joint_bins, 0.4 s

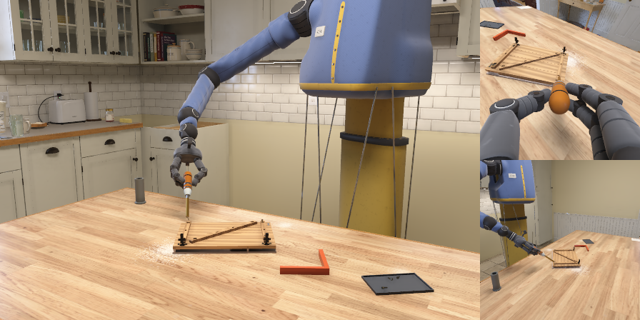R joints 45 52 -80 101 -18 -3 138, 742 -110 144, 38 71 -59, 90 -42 7, 18, tips 0 -25 175, 15 18 177, -15 13 176. Torso joints 937. Base. Camera 1419 1311 523, -53 -83 -19, -84 54 0

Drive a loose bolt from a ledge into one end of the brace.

131 134 130 132 119 132 131 5 128 128 128 128 128 128 128 128 128 128 128 128 128
